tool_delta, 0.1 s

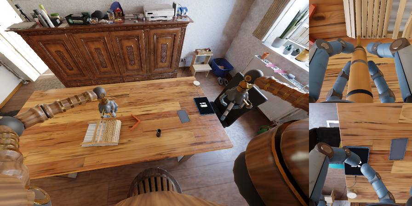R 554 674 492, 1 100 1, -80 0 59, 9, tips 0 -15 163, 146 0 158, 0 14 163, -146 0 158. L -377 815 512, -2 100 4, -68 1 -74, 40, tips 0 31 179, 31 -1 179, 0 -29 179, -30 0 179. Base. Camera 992, 0 79 61, 100 0 0

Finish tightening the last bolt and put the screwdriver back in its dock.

R500500500500500500501t500500500i500500500m500500500r500500500 L501500501500501500501t500500500i500500500m501499500r500500500 B500500500
